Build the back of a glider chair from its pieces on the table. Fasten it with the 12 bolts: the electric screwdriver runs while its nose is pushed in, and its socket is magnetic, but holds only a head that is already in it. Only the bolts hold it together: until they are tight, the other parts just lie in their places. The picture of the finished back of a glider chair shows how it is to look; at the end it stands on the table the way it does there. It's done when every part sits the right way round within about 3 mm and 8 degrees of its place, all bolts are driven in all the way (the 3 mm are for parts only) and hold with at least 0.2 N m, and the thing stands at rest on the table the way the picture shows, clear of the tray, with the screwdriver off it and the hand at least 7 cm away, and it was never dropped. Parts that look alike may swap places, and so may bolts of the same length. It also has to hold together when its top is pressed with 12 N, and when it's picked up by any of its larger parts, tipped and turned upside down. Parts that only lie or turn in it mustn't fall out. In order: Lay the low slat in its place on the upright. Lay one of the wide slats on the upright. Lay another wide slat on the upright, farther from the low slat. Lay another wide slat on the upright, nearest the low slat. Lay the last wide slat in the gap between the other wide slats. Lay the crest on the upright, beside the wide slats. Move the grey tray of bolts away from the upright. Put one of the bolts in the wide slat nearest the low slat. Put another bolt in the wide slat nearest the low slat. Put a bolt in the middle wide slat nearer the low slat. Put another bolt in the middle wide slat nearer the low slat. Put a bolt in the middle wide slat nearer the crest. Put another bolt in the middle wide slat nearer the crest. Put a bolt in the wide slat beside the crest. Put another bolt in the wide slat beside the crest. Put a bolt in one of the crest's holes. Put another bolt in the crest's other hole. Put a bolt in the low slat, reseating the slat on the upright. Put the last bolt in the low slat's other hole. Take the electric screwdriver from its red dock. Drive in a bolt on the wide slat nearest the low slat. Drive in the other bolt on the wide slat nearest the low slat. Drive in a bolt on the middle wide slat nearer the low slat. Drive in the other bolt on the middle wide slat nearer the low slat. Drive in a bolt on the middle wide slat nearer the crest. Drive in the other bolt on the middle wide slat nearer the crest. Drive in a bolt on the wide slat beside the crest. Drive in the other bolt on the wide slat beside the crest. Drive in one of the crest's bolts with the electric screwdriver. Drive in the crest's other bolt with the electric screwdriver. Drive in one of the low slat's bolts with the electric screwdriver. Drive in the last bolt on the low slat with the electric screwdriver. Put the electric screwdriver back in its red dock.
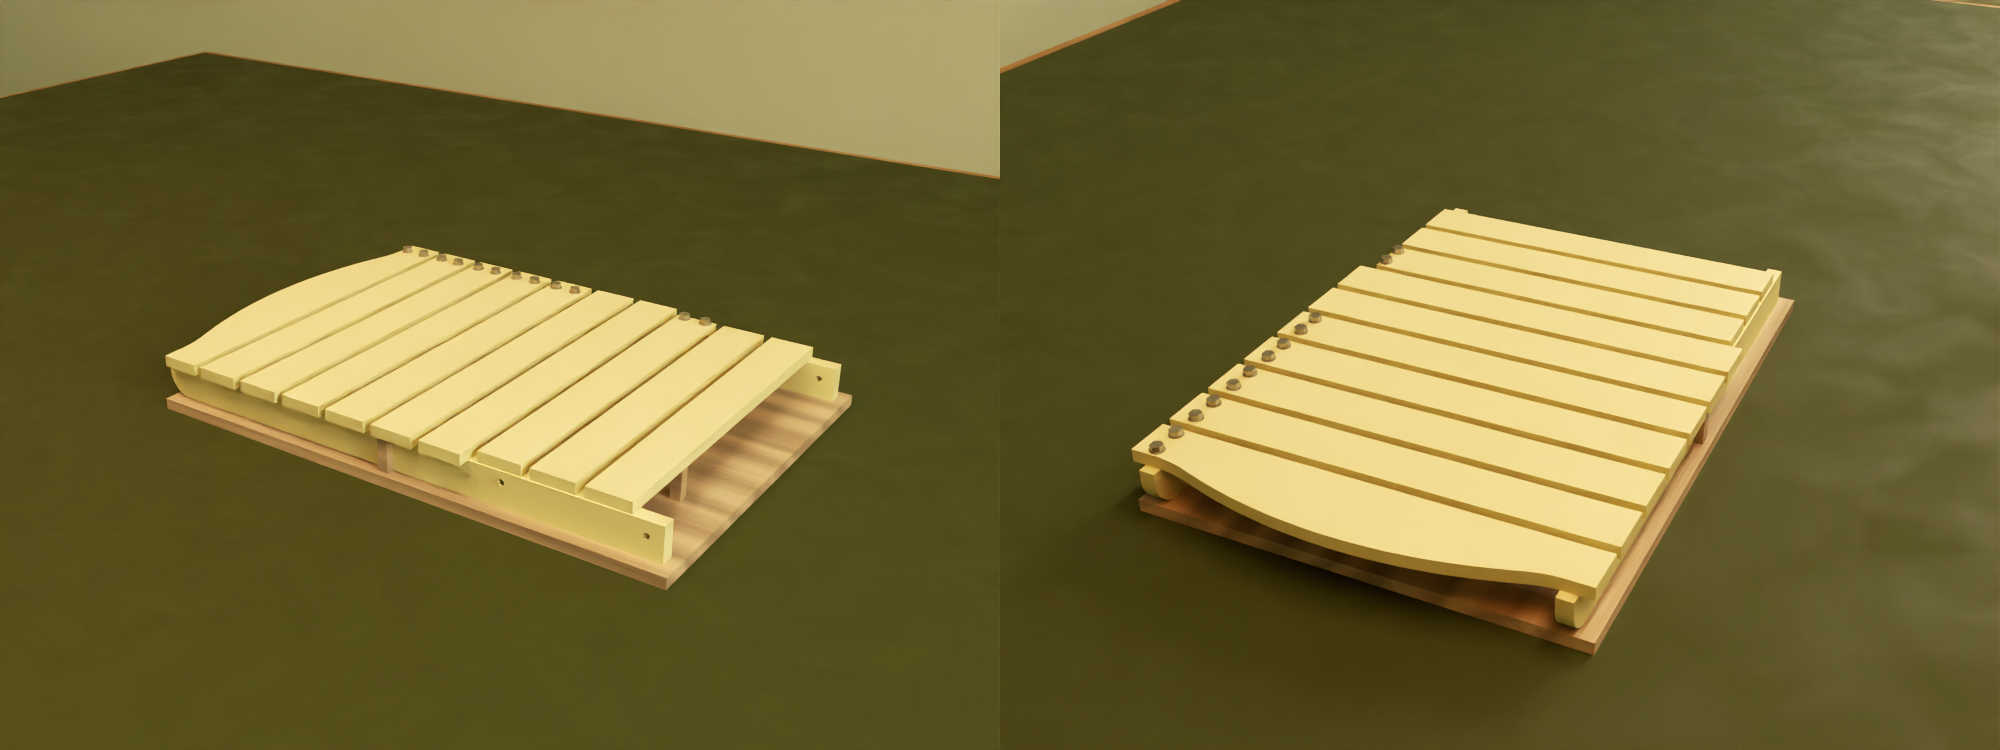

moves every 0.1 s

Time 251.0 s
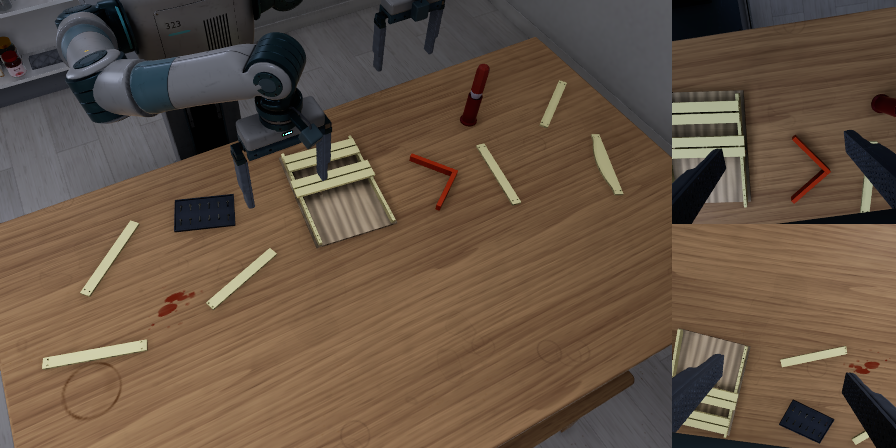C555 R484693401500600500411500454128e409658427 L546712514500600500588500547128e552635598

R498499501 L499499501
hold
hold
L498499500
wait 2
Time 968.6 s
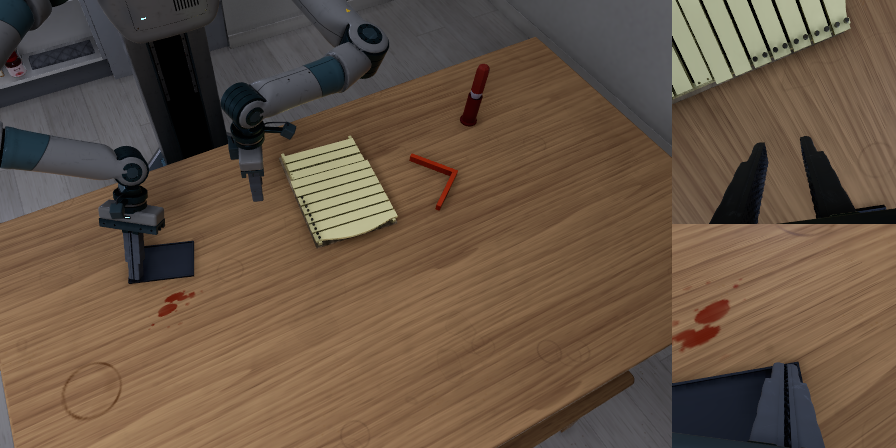C555 R393780404492587451401500516002e327677426 L461757449500600500513500401036e520701509

R501493501
R501490501500500499500
R505487504501502496500
R510486508502504492500
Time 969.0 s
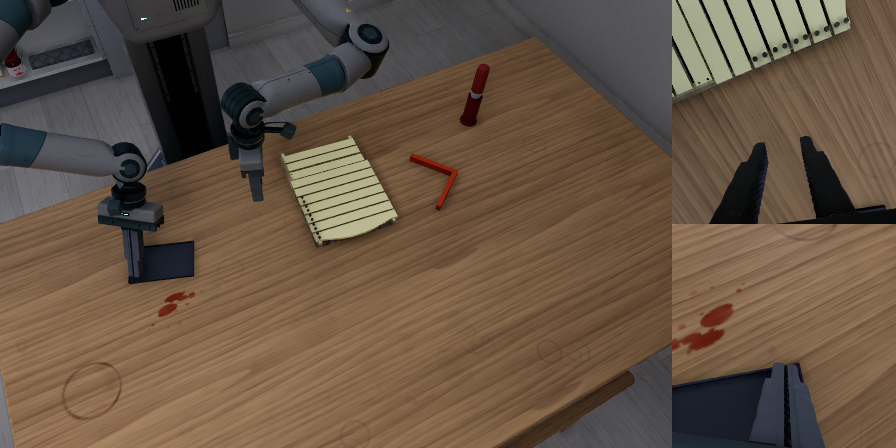C555 R394777404494587452402503517002e326675426 L461757449500600500513500401036e520701509

R517487514504508487500
R523489519506511482500
R531491524509514476500
R537492528512516472500
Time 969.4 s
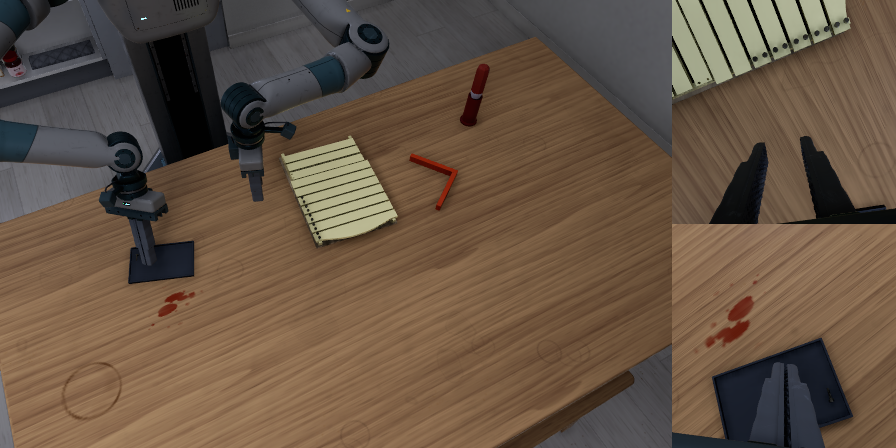C555 R403774411509591459408523532002e322677427 L461757449500600500513500401036e520701509

R540493531515518470500
R542493532517519470500
R542493533519519471500e488520505
R543493534520519472500
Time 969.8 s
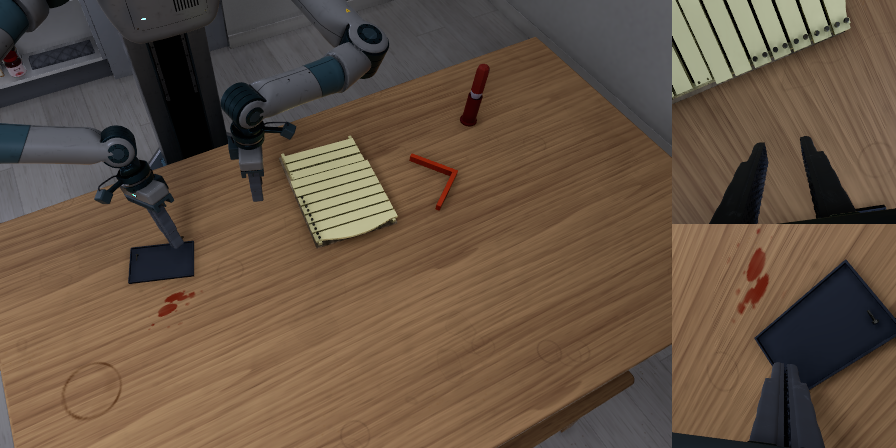C555 R418772422534590473432543559002e316684429 L461757449500600500513500401036e520701509

R543493534522518474500
R542493534524518475500
R541493534526517476500
R541493533528516477500e497527507
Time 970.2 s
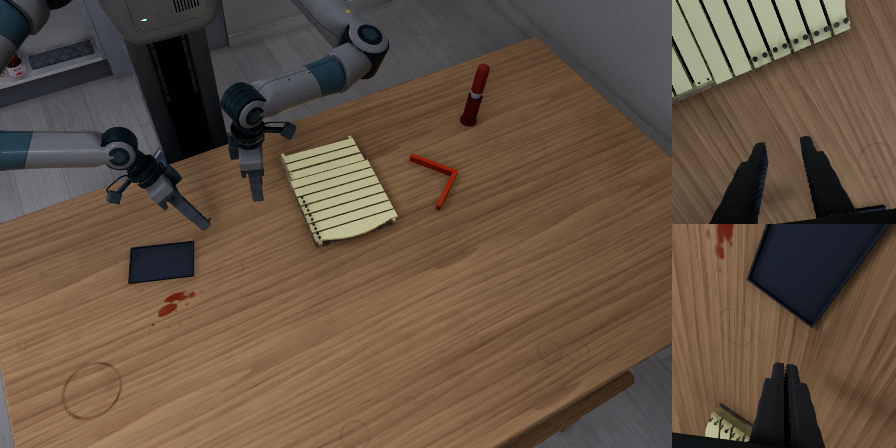C555 R433769434555583490460537584002e314693431 L461757449500600500513500401036e520701509

R541491532529515479500
R541491532529514480500
R539492529526512483500
R537492524522509486500e514524502
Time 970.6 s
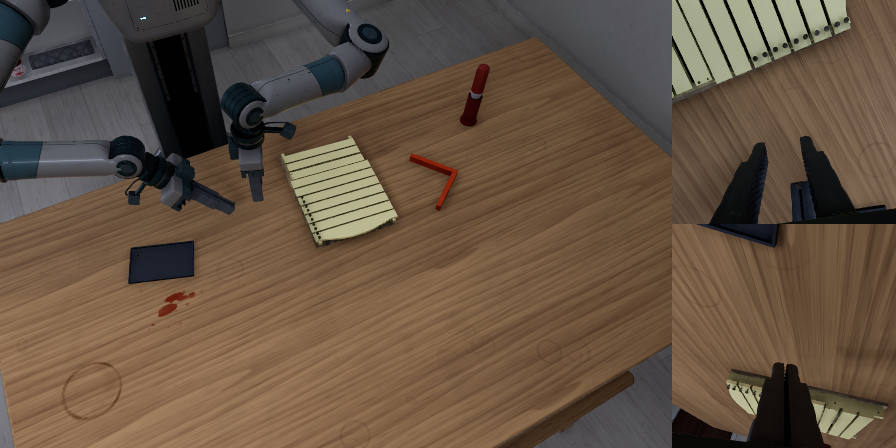C555 R447767444572569505481512598002e315703433 L461757449500600500513500401036e520701509

R533493518516506490500
R528495513511504494500
R521496509507502497500
R515498505
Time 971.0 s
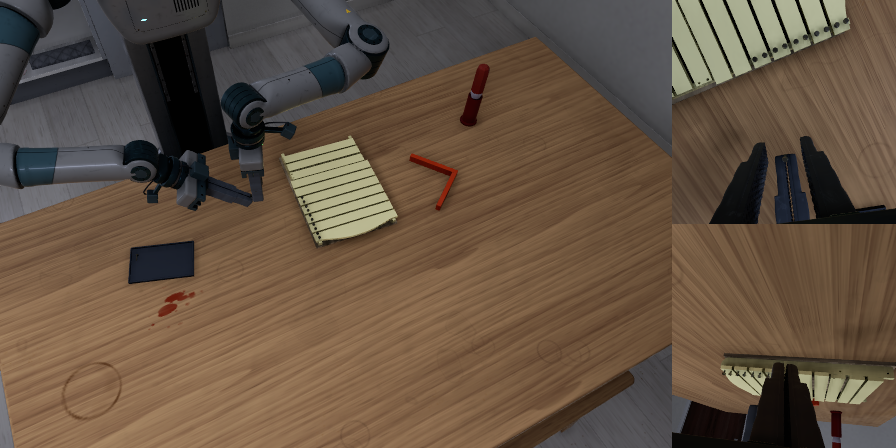C555 R456765448578562511487500599002e320708433 L461757449500600500513500401036e520701509

R509499503
hold
hold
hold
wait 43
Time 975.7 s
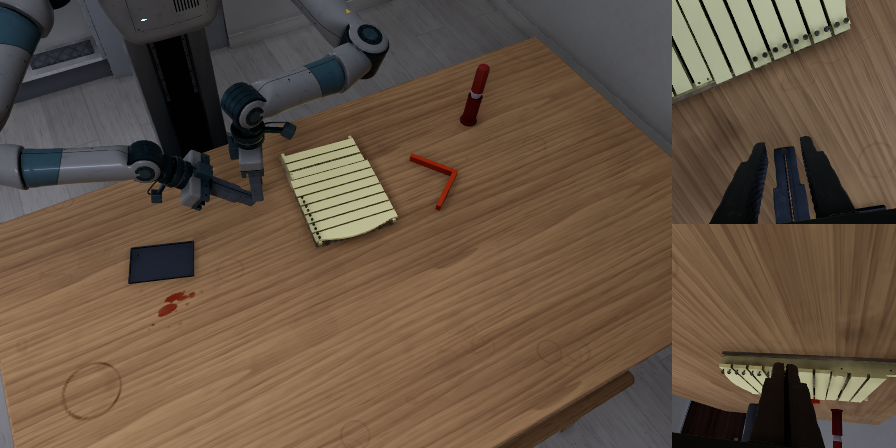C555 R458765449578562511486499599002e322709433 L461757449500600500513500401036e520701509

L500499501500500500493
L500501501
L500502501500500500493
L500505502
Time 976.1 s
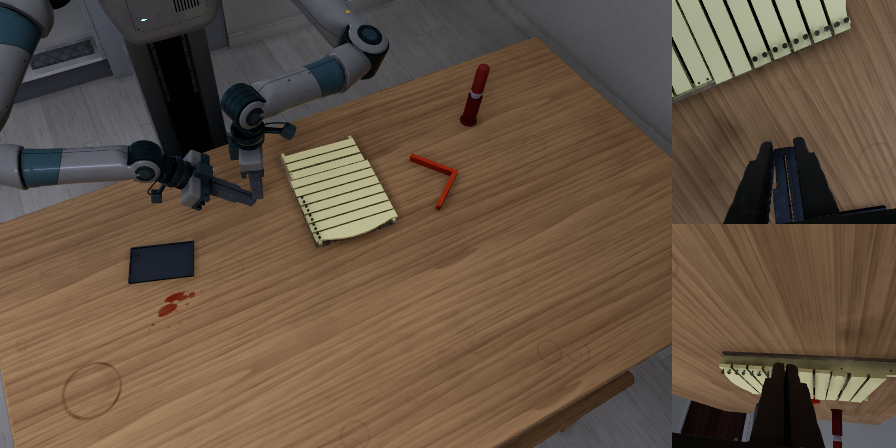C555 R458765449578562511486499599002e322709433 L461758449500600500513500401022e520702509

L500506502500500500493
L500507502
L501506501
L501504501
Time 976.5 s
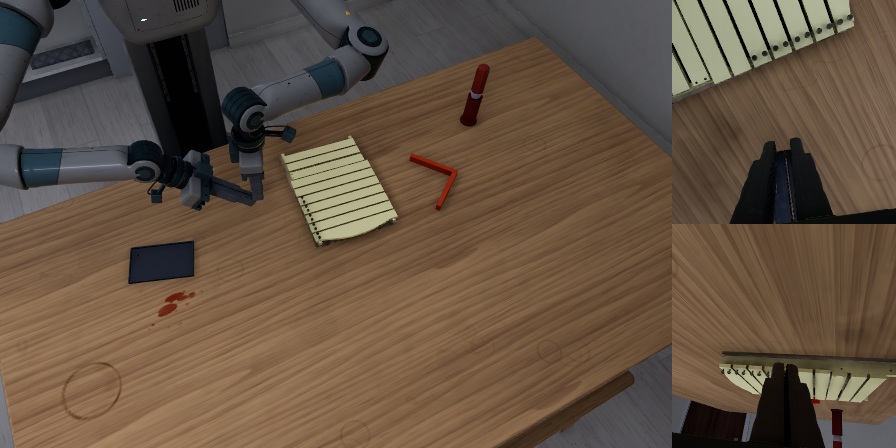C555 R458765449578562511486499599002e322709433 L461760449500600500513500401015e520703509

L501503501
hold
L500500501500499500503
hold
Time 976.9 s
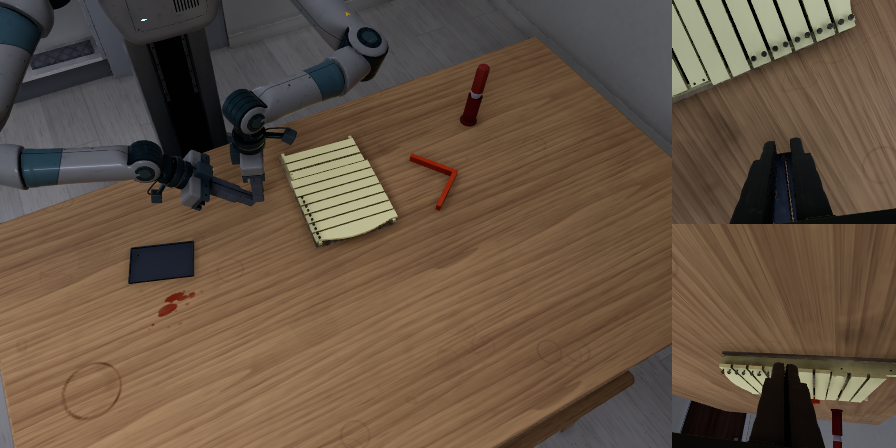C555 R458765449578562511486499599002e322709433 L461761449500600500514500401015e520703509

L500499501500500500494
L500499501500500500493
hold
L500499501500500500497
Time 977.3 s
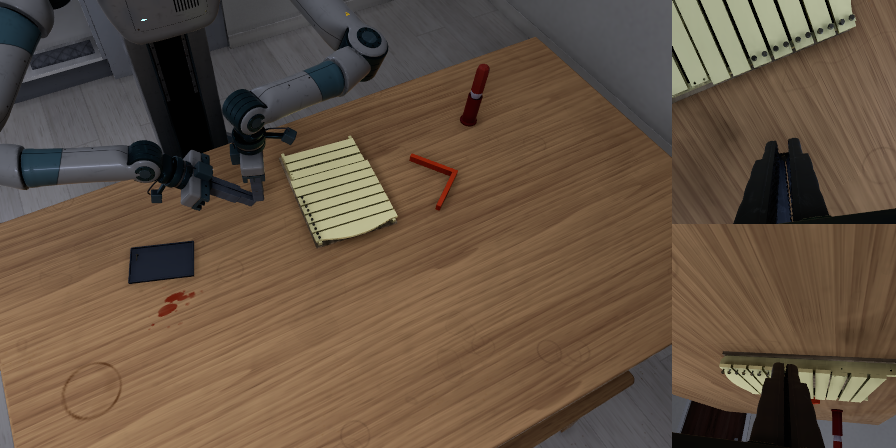C555 R458765449578562511486499599002e322709433 L461761449500600500514500401011e520703509

L500499502500500500496
hold
L500499501499500500497
hold
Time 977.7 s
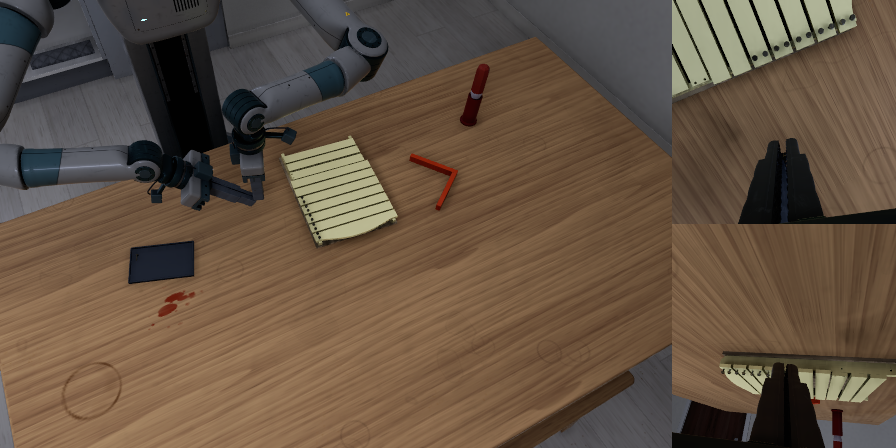C555 R458765449578562511487499599002e322709433 L461761449500600500514500401006e520704509

hold
L500499501500500500500
hold
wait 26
R500499502500500500514
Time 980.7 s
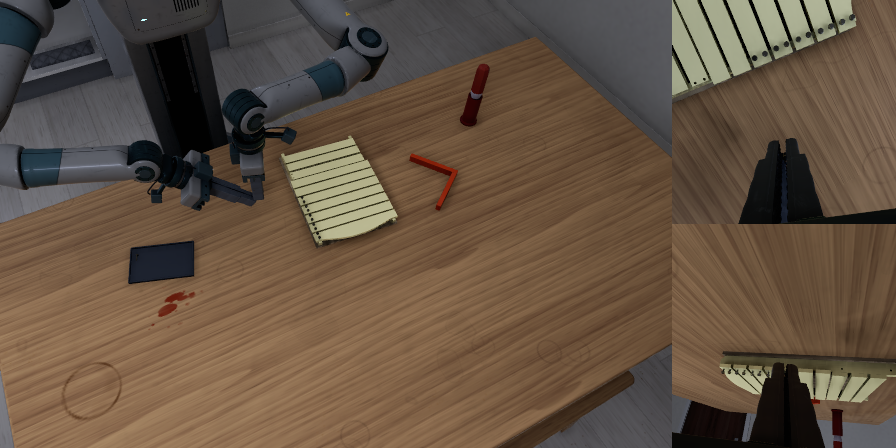C555 R458765449578562511487499599002e322709433 L461761449500600500514500401006e520703509

R500499502500500500507
hold
hold
R499499501
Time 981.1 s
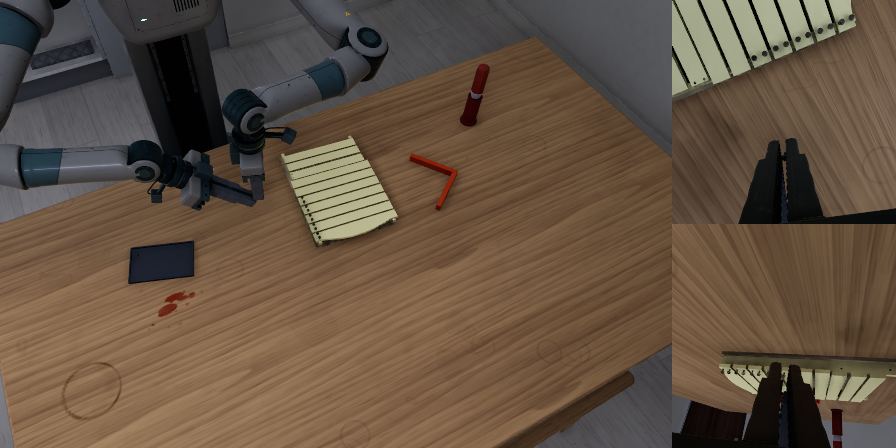C555 R458765449578562511487499599008e322709433 L461761449500600500514500401006e520703509

R498499501
R496499501
R493499500499500500500 L501497501
R487500499498500502500 L504496503500501500500
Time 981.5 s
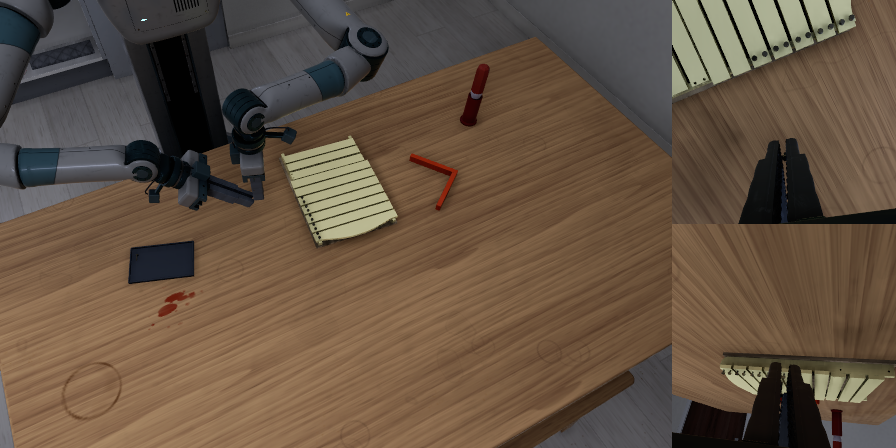C555 R456765449578562511487500599008e321709433 L461761449500600500514500401006e520703509

R480502496497500505500 L508495505500502500500
R471503491494499511503e491479496 L514496511500506500500
R464504486491498517500 L521498517500510500500
R456506481488496524500 L528501526500516500500
